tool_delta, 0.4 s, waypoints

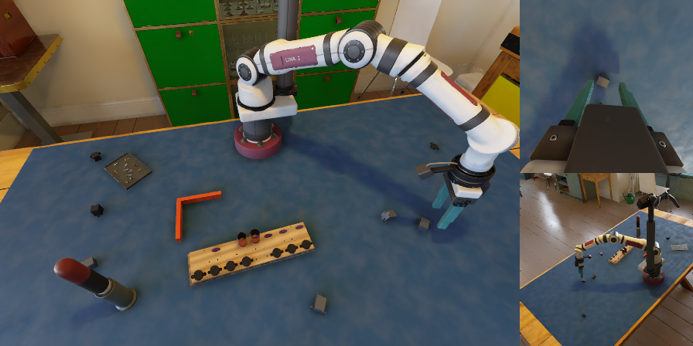R 428 534 303, 13 99 -6, -25 -3 -97, 48. Camera 614, -2 77 64, 100 3 0

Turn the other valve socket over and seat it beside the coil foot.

R557365508499504516500
